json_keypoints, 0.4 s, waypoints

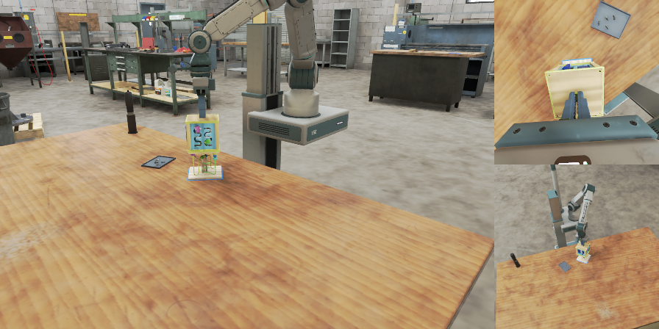R 5 -489 971, 2 -2 -100, -74 67 -3, 4. Base. Camera 907 -1250 1231, -64 69 -35, 74 68 0
{"arm": {"points": [2.1, -486.6, 1091.3, 13.4, -496.7, 971.7, -4.3, -480.7, 971.1]}, "base": [0.0, 0.0, 0.000]}

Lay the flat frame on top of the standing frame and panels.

{"arm": {"points": [2.3, -486.5, 1091.6, 21.4, -504.0, 972.2, -12.6, -473.3, 971.0]}}
